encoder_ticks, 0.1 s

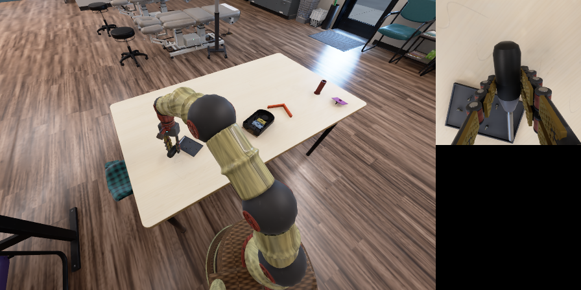R joints -30 30 23 72 8 61 48, 583 359 58, -14 5 -99, 36 93 -1, 36. Torso joints 71. Base. Camera 49 186 793, 58 -8 -81, -13 -99 0
1705,2392,2306,2863,2135,2741,2589,36,71,0,0,2048

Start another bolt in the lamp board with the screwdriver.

1709,2397,2305,2858,2139,2745,2579,0,71,0,0,2048
